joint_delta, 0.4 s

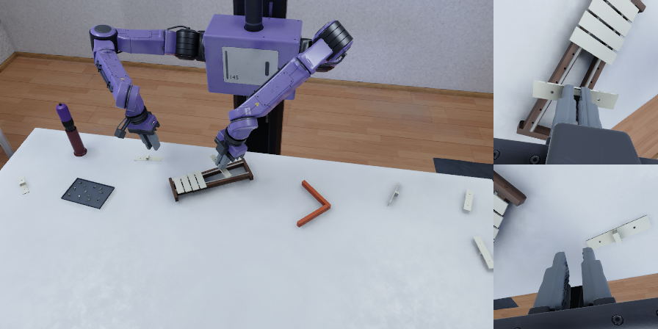R joints 126 75 54 118 78 97 20, 426 -290 100, -4 19 -98, -18 -97 -18, 18. L joints 133 8 43 98 -12 -46 16, 474 -38 99, 0 -36 -93, -63 -73 28, 7. Torso joints 628. Base. Camera 1364 209 1040, -69 -13 -72, -17 99 -1

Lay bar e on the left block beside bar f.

R523573425574320534320500 L499342505425460349491493 T502
